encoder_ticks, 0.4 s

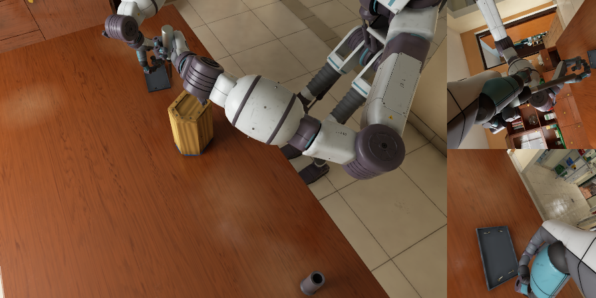R joints 118 42 -105 78 -73 100 2, 745 -289 85, 5 28 -96, -87 -46 -18, 0, tips 24 50 133, 28 65 135, 9 55 83. L joints 102 41 -67 99 -46 33 50, 804 -61 385, 70 -67 -24, 66 74 -14, 0, tips 85 -117 98, 32 -42 86, 7 -40 72. Torso joints 414. Base. Camera 962 710 1008, -26 -49 -83, -89 46 1
3392,2520,854,2937,1213,3186,2075,0,24,50,133,28,65,135,9,55,83,3203,2514,1284,3169,1530,2422,2622,0,85,-117,98,32,-42,86,7,-40,72,414,0,0,2048

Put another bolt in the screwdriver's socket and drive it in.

3375,2598,925,2972,1327,3122,2124,0,24,54,131,28,62,134,9,56,80,3313,2408,1201,3109,1482,2498,2674,0,83,-118,98,32,-43,80,7,-45,70,414,0,0,2048
